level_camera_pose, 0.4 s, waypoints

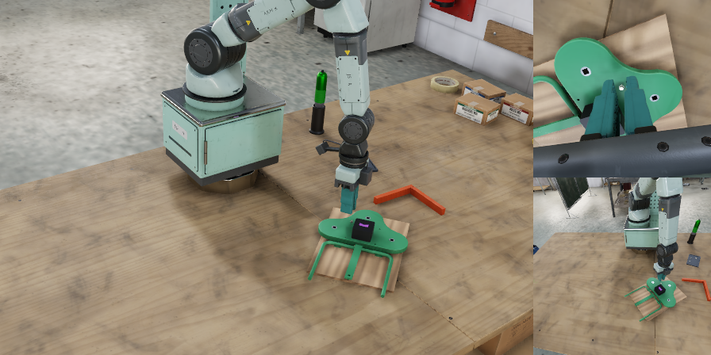R 248 911 1377, 3 100 -2, 47 0 88, 12. Camera 1736, 3 52 85, 100 -5 0
R562728594503600498547500588012

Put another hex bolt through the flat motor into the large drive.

R565721611482598510549500587030
